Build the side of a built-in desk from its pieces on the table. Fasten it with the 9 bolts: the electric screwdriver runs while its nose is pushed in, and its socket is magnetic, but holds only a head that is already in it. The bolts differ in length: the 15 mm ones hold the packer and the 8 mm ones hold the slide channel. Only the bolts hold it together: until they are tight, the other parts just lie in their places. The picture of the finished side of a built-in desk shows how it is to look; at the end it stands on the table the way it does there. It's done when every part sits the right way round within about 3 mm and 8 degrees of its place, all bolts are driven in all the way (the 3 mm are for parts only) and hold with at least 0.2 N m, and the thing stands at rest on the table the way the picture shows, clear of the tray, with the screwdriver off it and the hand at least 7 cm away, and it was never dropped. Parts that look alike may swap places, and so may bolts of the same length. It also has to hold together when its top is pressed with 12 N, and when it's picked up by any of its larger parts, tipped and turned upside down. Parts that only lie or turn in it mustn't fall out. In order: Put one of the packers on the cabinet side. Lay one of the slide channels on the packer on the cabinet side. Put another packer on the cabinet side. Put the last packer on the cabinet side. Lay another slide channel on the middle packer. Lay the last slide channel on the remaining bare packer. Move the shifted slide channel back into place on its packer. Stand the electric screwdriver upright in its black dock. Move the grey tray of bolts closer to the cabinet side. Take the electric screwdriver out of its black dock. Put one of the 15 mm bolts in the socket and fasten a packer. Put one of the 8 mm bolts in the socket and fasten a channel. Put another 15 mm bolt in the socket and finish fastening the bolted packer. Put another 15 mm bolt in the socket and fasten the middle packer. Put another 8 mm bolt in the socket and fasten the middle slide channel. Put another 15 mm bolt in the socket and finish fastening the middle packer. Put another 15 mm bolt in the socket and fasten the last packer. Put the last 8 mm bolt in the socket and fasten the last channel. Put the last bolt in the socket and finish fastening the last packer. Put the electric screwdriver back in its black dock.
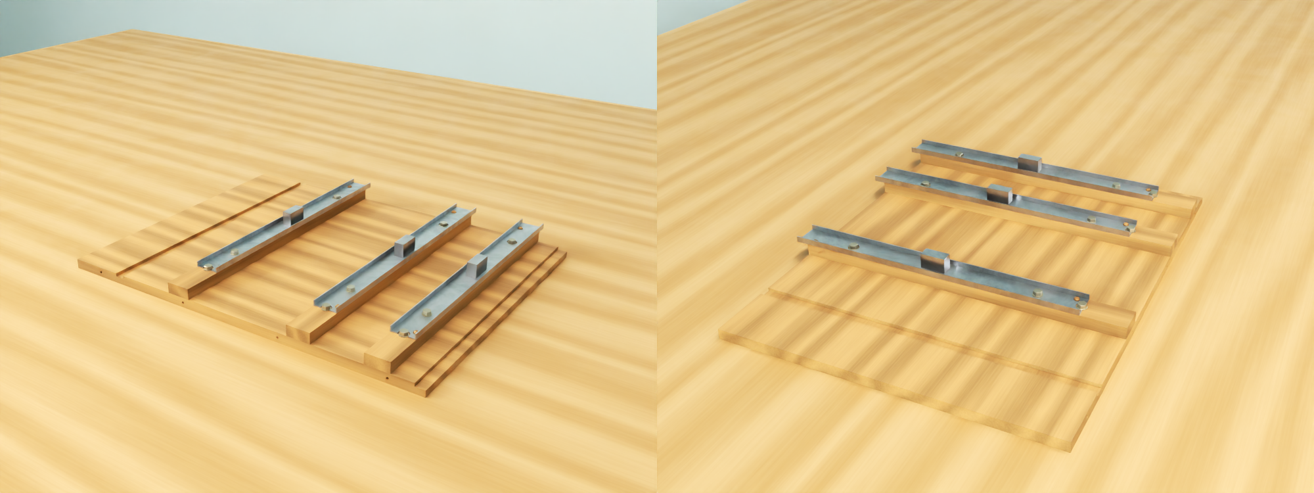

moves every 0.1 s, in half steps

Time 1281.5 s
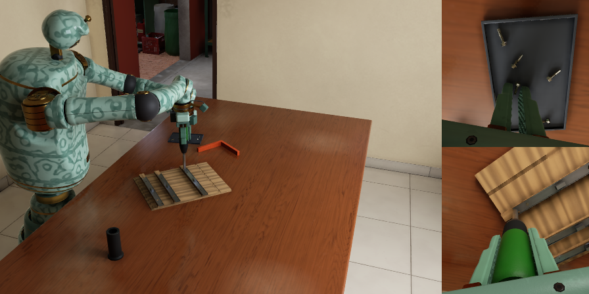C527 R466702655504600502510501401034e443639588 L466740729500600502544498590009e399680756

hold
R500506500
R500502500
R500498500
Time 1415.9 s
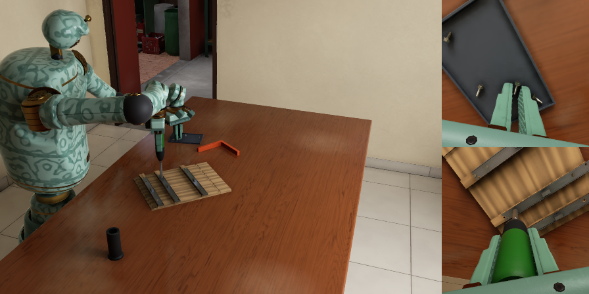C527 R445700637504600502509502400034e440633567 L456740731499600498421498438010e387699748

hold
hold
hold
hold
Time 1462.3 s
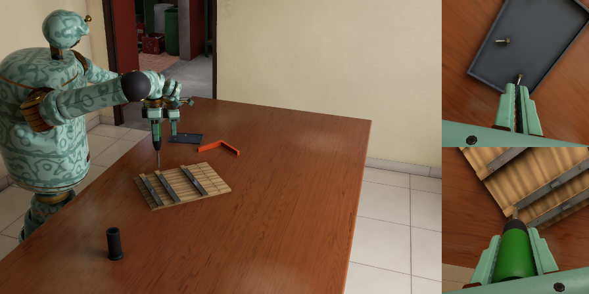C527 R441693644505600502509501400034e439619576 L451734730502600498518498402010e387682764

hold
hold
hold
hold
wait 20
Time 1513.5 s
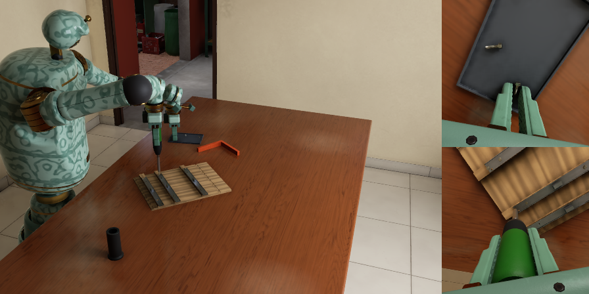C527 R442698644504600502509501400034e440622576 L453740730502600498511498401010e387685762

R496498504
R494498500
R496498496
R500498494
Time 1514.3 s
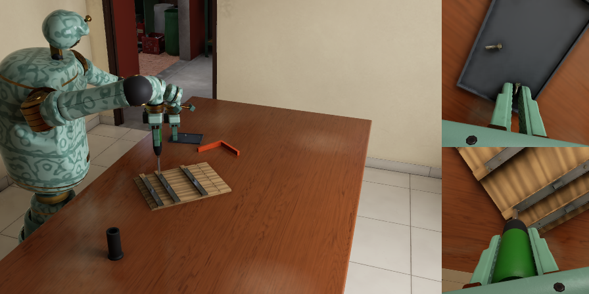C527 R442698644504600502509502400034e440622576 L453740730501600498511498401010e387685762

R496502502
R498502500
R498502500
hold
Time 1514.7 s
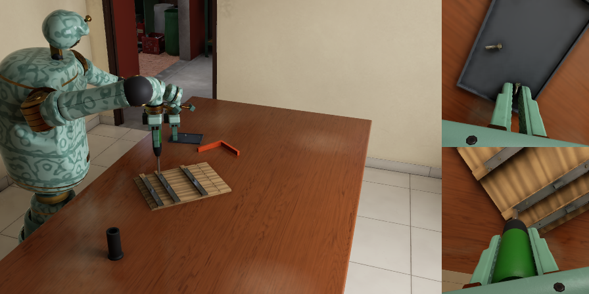C527 R441699644504600502509501400034e440623576 L453740730502600498511498401010e387685762

hold
hold
hold
hold
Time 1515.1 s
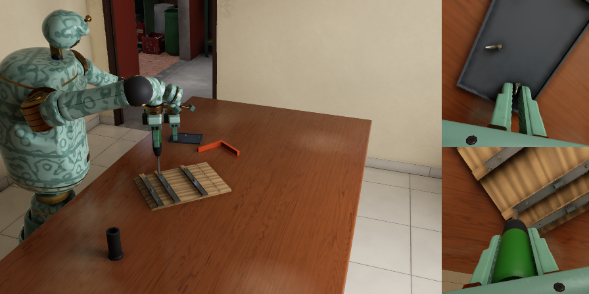C527 R441699644504600502509501400034e440623576 L453740730502600498511498401010e387685762

hold
hold
hold
R500500500
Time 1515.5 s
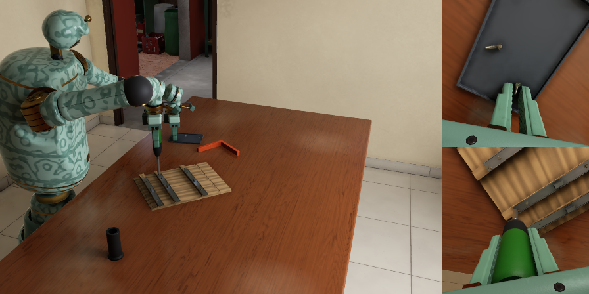C527 R441699644504600502509501400034e440623576 L453740730502600498511498401010e387685762

R500502500
hold
R498500498
hold
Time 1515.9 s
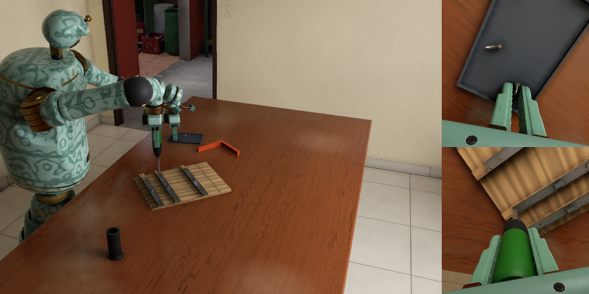C527 R441700644504600502509502400034e440623576 L453740730502600498511498401010e387685762

hold
hold
hold
hold
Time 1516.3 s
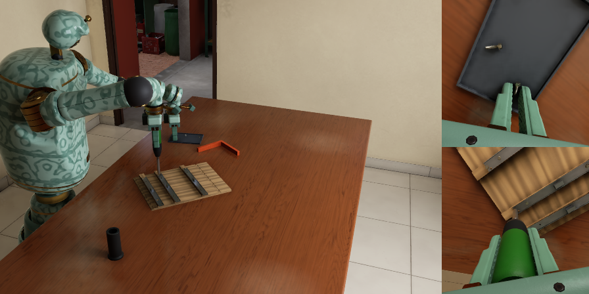C527 R441700644504600502509502400034e440623576 L453740730502600498511498401010e387685762

hold
hold
hold
hold
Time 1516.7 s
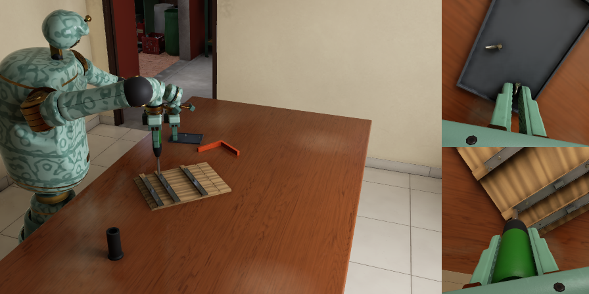C527 R441700644504600502509502400034e440623576 L453740730502600498511498401010e387685762

R500502500
R500502502
hold
hold
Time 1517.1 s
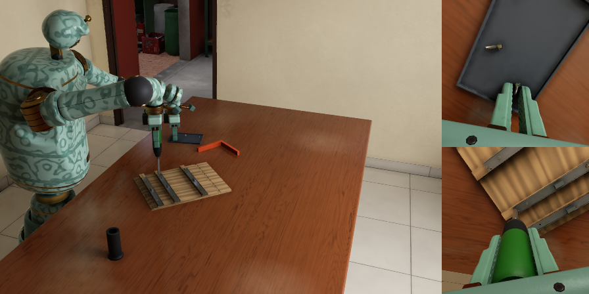C527 R441700644504600502509501400034e440623577 L453740730502600498511498401010e387685762

R500502500
hold
hold
hold
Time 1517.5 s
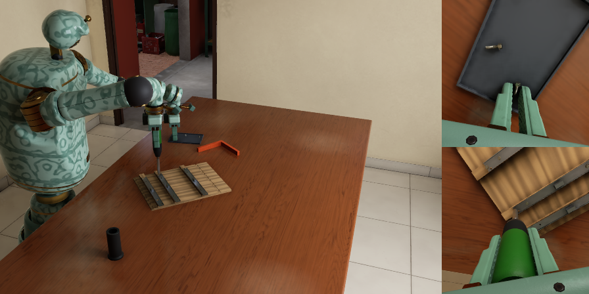C527 R441700644504600502509501400034e440623577 L453740730502600498511498401010e387685762

hold
hold
hold
hold
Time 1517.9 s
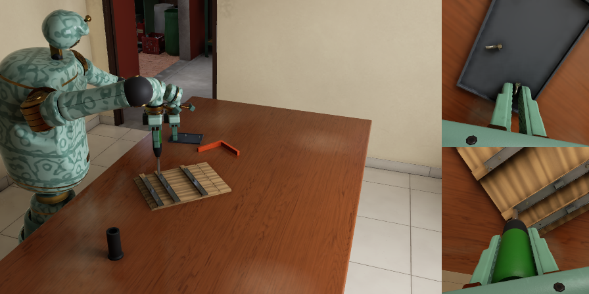C527 R441700644504600502509501400034e440623577 L453740730502600498511498401010e387685762

hold
hold
hold
hold
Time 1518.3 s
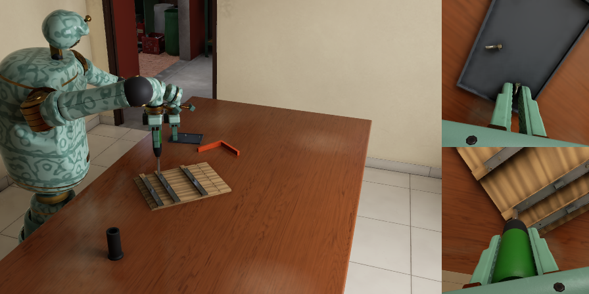C527 R441700644504600502509501400034e440623577 L453740730502600498511498401010e387685762

hold
hold
hold
hold
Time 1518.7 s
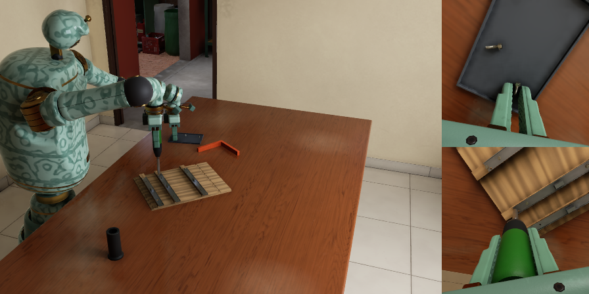C527 R441700644504600502509501400034e440623577 L453740730502600498511498401010e387685762

hold
hold
hold
hold
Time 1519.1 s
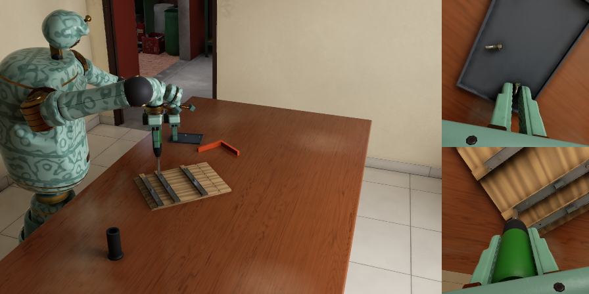C527 R441700644504600502509501400034e440623577 L453740730502600498511498401010e387685762

hold
hold
hold
hold
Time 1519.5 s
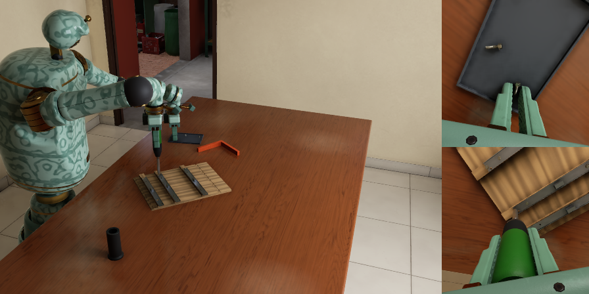C527 R441700644504600502509501400034e440623577 L453740730502600498511498401010e387685762

hold
hold
hold
hold
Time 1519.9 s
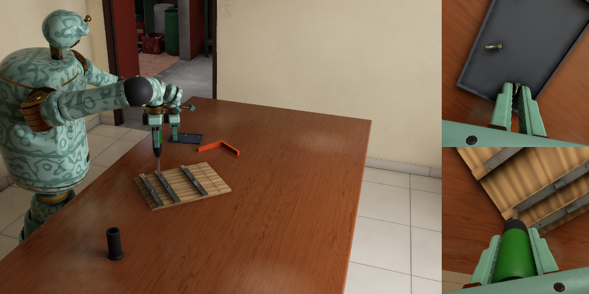C527 R441700644504600502509501400034e440623577 L453740730502600498511498401010e387685762

hold
hold
hold
hold
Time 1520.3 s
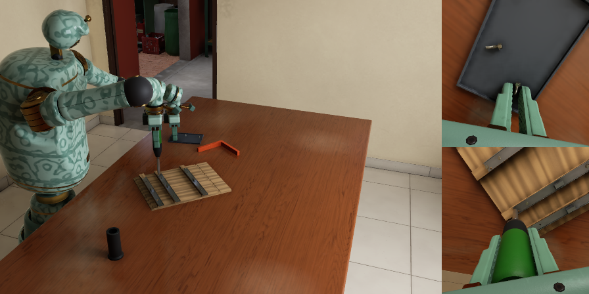C527 R441700644504600502509501400034e440623577 L453740730502600498511498401010e387685762

hold
hold
hold
hold
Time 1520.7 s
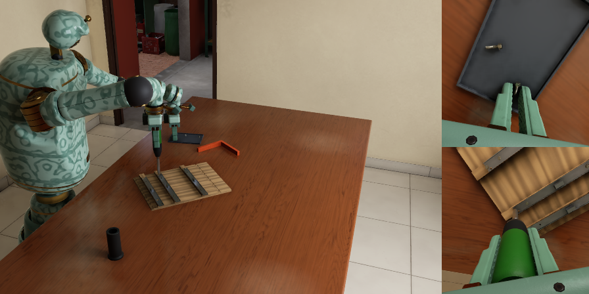C527 R441700644504600502509501400034e440623577 L453740730502600498511498401010e387685762

hold
hold
hold
hold
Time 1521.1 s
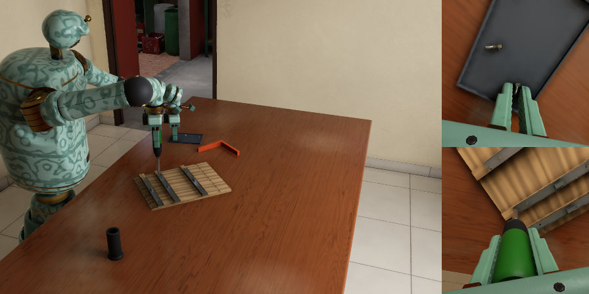C527 R441700644504600502509501400034e440623577 L453740730502600498511498401010e387685762

hold
hold
hold
hold
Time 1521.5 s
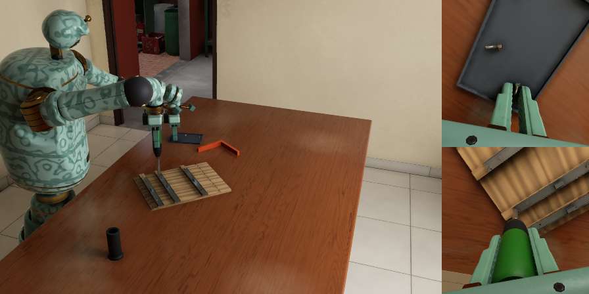C527 R441700644504600502509501400034e440623577 L453740730502600498511498401010e387685762

hold
hold
hold
hold
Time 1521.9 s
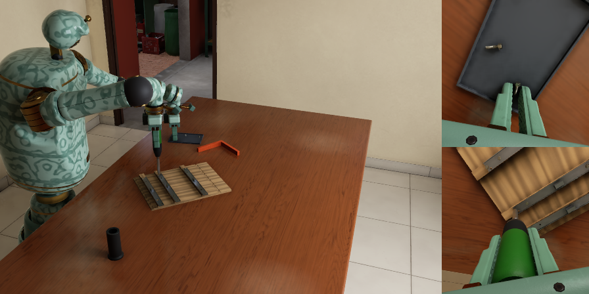C527 R441700644504600502509501400034e440623577 L453740730502600498511498401010e387685762

hold
hold
R500504500
hold
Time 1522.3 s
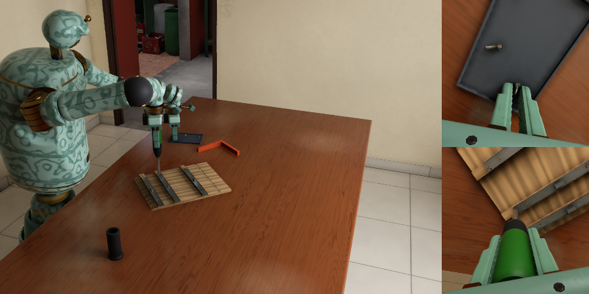C527 R441700644504600502509501400034e440623577 L453740730502600498511498401010e387685762

hold
R498504500
hold
R500504500
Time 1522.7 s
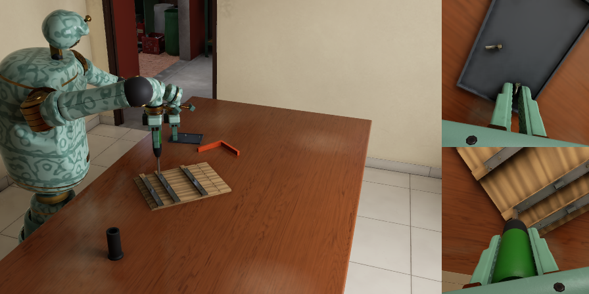C527 R441700644504600502509501400034e440623577 L453740730502600498511498401010e387685762

R500504500
hold
R500506500
hold
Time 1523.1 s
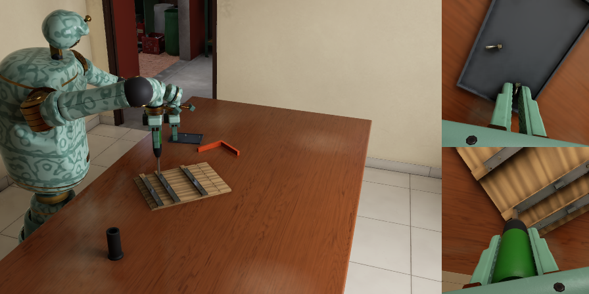C527 R441701644504600502509501400034e440623577 L453740730502600498511498401010e387685762

hold
hold
hold
hold
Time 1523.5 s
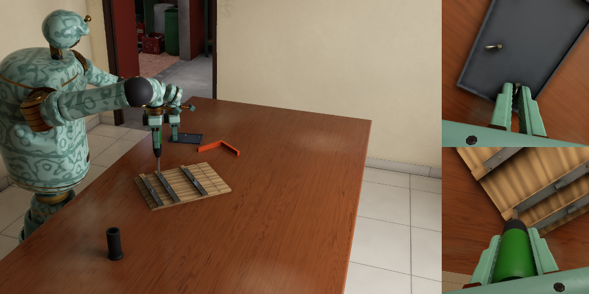C527 R441701644504600502509501400034e440623577 L453740730502600498511498401010e387685762

hold
R500506500
hold
hold
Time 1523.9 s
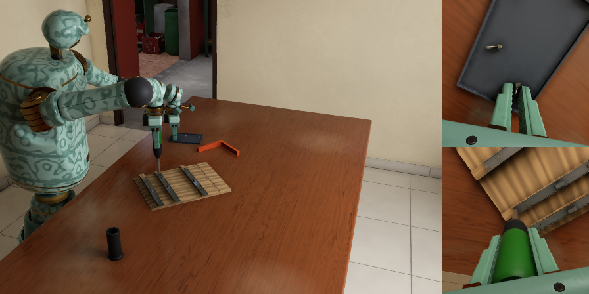C527 R441701644504600502509501400034e440624577 L453740730502600498511498401010e387685762

hold
hold
hold
hold
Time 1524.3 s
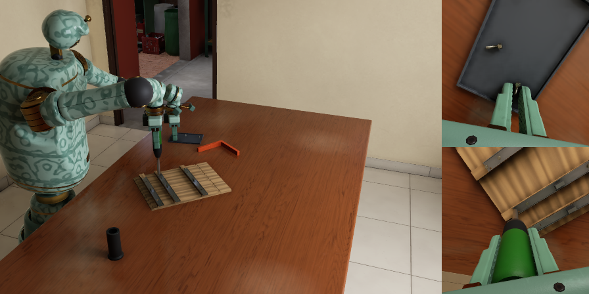C527 R441701644504600502509501400034e440624577 L453740730502600498511498401010e387685762

R498506500
hold
hold
R500504500
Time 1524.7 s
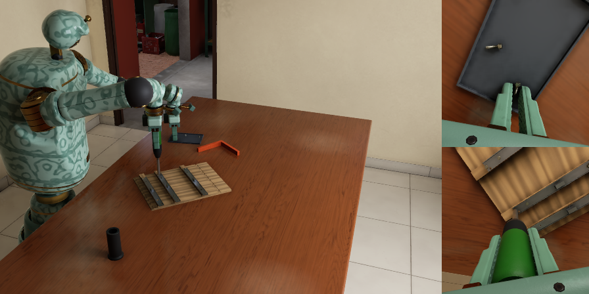C527 R441701644504600502509501400034e440624577 L453740730502600498511498401010e387685762

hold
hold
hold
R500506500
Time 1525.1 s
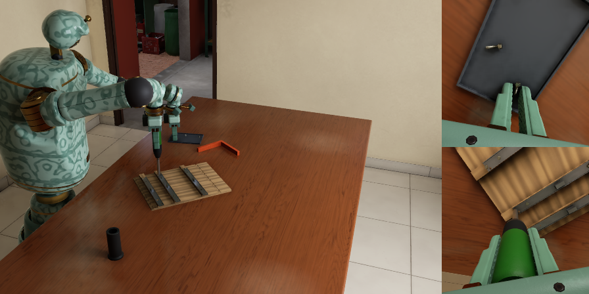C527 R441701644504600502509501400034e440624577 L453740730502600498511498401010e387685762

hold
hold
hold
hold
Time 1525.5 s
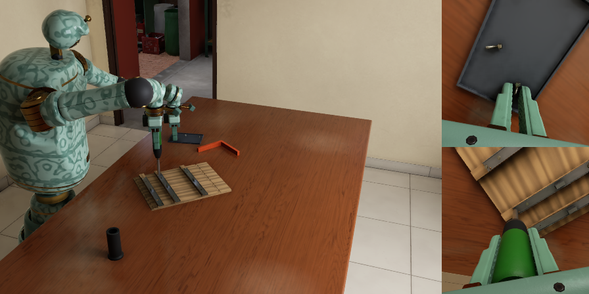C527 R441701644504600502509501400034e440624577 L453740730502600498511498401010e387685762

hold
hold
R500506500
hold
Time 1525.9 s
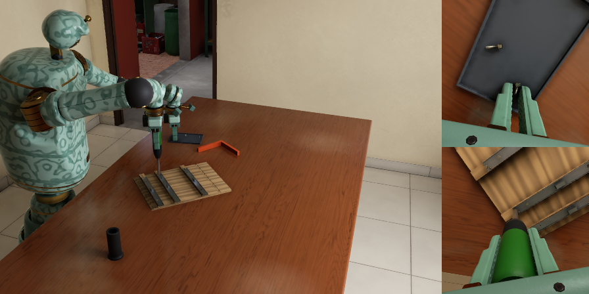C527 R441702644504600502509501400034e440624577 L453740730502600498511498401010e387685762

R500504500
hold
hold
hold
